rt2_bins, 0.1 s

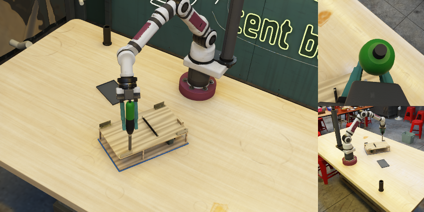R 556 0 204, 42 37 -83, 65 -76 -1, 30. Camera 1498 624 1301, -66 -36 -66, -52 85 5

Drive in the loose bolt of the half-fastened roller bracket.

0 127 126 126 131 128 129 255
